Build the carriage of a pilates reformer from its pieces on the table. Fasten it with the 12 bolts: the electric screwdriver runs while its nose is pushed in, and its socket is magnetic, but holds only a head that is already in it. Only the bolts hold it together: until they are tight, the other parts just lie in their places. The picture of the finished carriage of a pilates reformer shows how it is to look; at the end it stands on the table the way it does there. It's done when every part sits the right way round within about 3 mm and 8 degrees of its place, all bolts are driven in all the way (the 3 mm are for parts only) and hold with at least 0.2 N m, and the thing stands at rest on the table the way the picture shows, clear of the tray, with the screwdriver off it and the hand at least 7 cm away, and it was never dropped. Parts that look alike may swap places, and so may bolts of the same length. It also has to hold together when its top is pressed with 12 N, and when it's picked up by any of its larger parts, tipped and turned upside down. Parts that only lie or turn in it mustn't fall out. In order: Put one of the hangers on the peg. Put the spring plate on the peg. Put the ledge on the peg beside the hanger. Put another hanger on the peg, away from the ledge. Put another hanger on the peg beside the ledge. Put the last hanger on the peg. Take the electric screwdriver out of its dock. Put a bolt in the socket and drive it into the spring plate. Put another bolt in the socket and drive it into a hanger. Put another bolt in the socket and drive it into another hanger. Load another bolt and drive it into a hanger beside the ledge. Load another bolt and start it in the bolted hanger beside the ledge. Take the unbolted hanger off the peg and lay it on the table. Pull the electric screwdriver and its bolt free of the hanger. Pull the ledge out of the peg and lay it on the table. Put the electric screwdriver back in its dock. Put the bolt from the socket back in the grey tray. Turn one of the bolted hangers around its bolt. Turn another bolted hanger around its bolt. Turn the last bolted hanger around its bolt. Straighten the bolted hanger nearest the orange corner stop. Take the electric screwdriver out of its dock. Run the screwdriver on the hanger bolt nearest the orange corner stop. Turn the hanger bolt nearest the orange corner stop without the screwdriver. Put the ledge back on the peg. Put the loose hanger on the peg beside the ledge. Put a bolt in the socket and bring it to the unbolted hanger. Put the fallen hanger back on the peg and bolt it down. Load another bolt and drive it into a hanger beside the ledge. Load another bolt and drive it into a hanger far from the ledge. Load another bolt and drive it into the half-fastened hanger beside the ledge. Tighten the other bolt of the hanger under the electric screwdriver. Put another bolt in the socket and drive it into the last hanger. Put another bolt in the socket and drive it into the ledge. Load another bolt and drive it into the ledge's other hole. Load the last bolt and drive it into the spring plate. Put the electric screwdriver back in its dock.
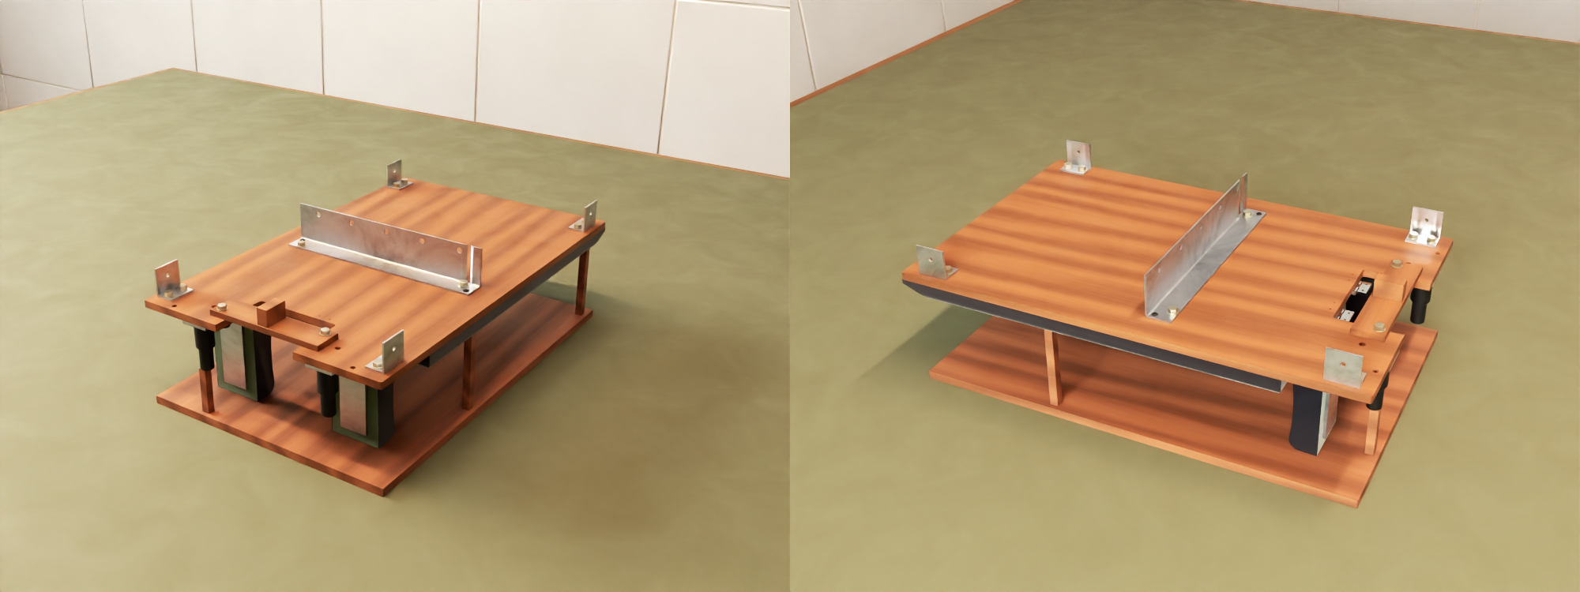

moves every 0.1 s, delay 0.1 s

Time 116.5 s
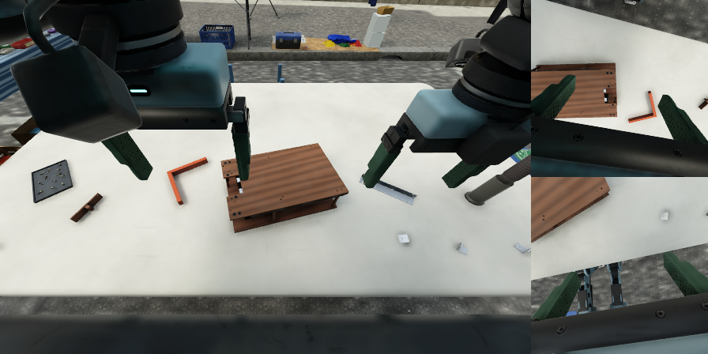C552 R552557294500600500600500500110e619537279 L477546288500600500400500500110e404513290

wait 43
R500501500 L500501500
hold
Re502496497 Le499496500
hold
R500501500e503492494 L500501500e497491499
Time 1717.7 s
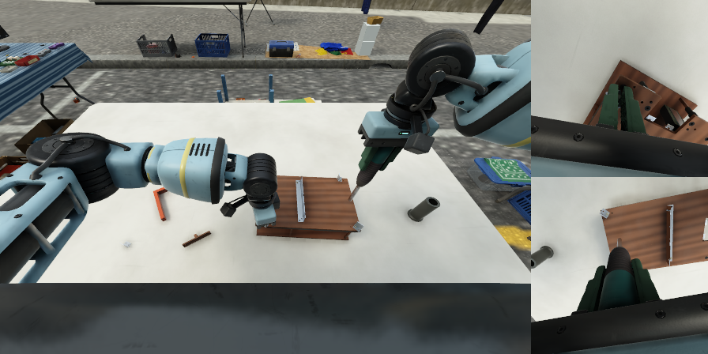C552 R560585321501600500400501499032e622545279 L496634310500600499486501599006e421563301

L501499501500528500500
L501500501500528500500
L501500501500528500500
L501499501500528499500
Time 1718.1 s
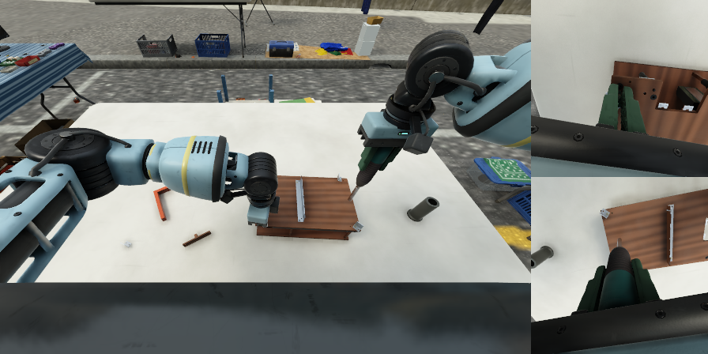C552 R560586321501600500400501499032e622545280 L496634311499600499532501595006e422561301

L501499501500527499500
L501499501501527500500e502493502
L501499501501528500500
L502499501500528500500
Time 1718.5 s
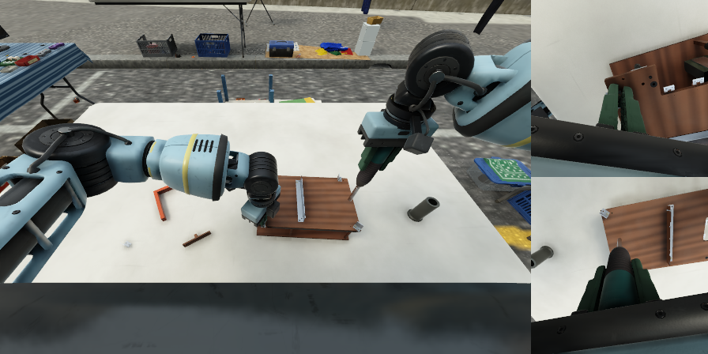C552 R560586321501600500400501499032e622545280 L497634311499600500568501574006e423559302

L502499501499528500500
L502499501500528499500
L502499501500528499500
L502500501500528499500e502494501
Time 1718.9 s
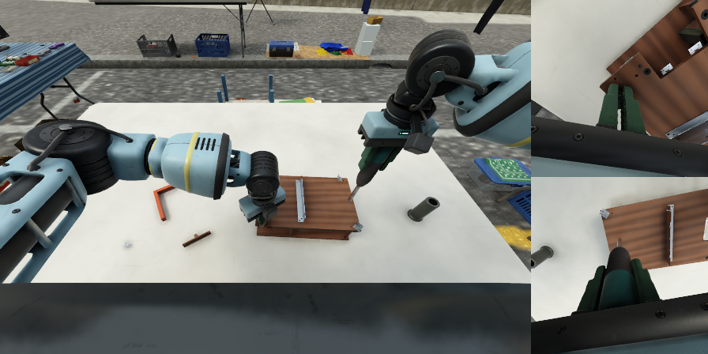C552 R560585321501600500400501499032e622545279 L497634311499600499590501544006e424558302

L502500501500527500500
L502500500501527500500
L502500500501528499500
L502500500500528499500
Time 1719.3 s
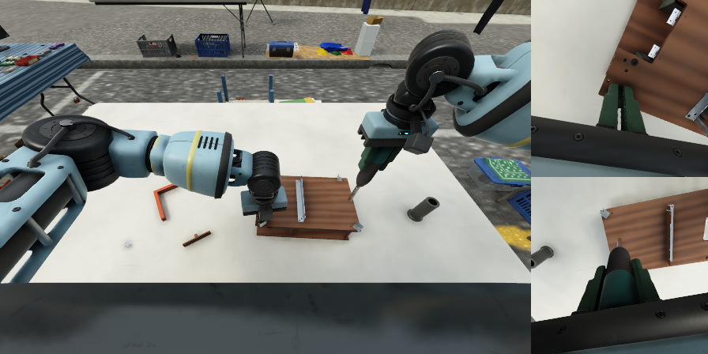C552 R560586321501600500400501499032e622545280 L498634311499600500600501505006e425556303

L502500500500528500500
L501500500500528500500
L501499500500528500500
L501499500500527500500e502495501
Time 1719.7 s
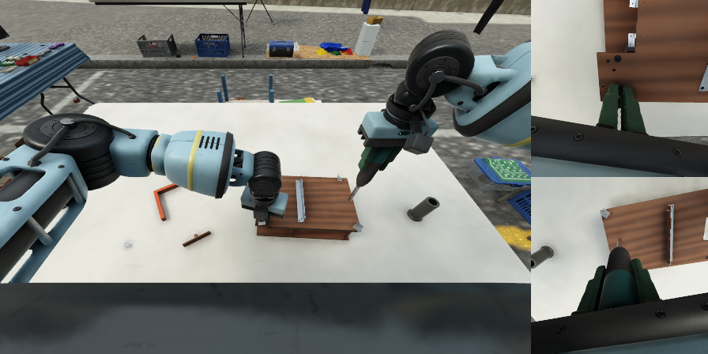C552 R560586321501600500400501499032e622545280 L498634311499600500591501459006e426556303

L501499500500527500500
L501499500500527499500
L501499499500524499500
L501499499500520500500
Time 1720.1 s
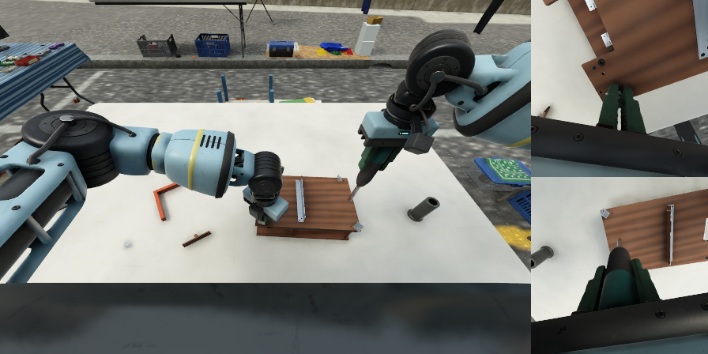C552 R560585321501600500400501499032e622545279 L499634311500600500572500431006e426554303

L501499499500514500500
L501499500500509500500
L501499500500505500500
hold
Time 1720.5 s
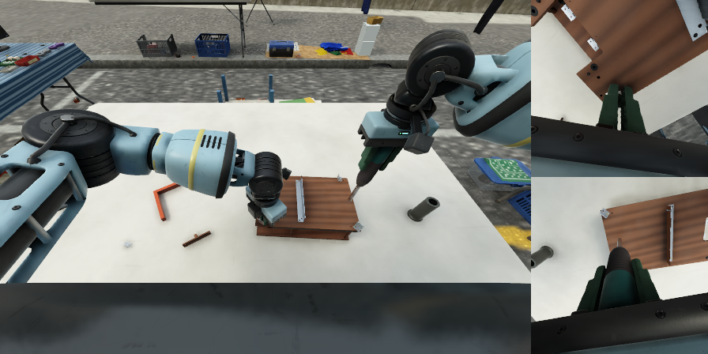C552 R560585321501600500400501499032e622545279 L499634311499600500560500420006e427554303

L500499500
hold
hold
hold
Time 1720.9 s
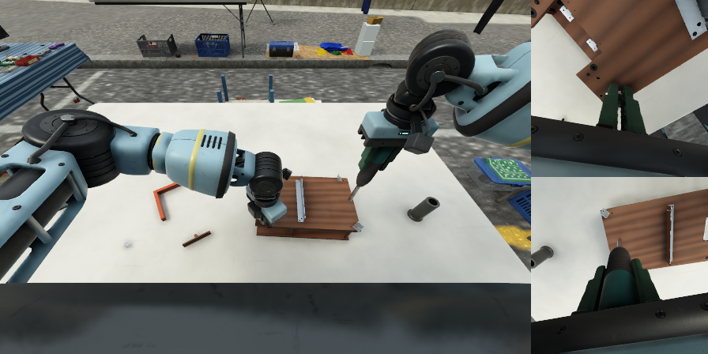C552 R560585321501600500400501499032e622545279 L499634311499600500560500420006e427554303

hold
hold
hold
hold
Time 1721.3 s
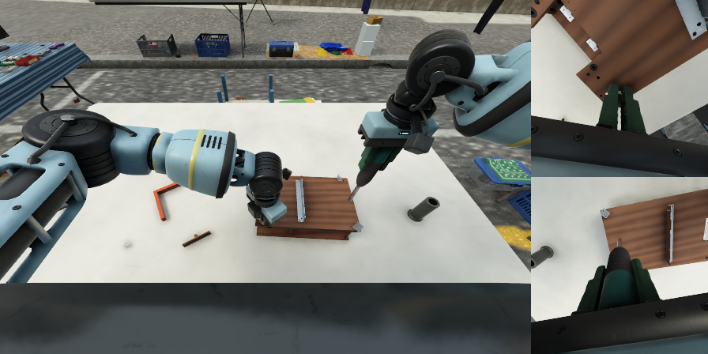C552 R560585321501600500400501499032e622545279 L499634311499600500560500420006e427554303

hold
hold
hold
hold
